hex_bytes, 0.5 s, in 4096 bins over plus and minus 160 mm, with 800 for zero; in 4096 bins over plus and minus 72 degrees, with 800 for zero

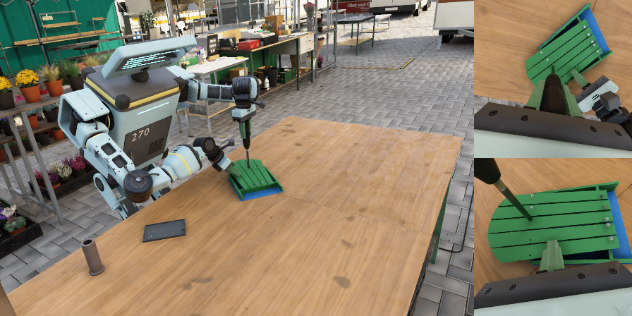R -60 678 1330, 56 78 26, 41 0 -91, 0. L -9 526 1395, 0 100 0, -58 0 -81, 32. Base. Camera 1484, -4 41 91, 100 9 0

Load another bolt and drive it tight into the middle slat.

800800800800800800FFF82B7FE7FB800800800FFF800800800
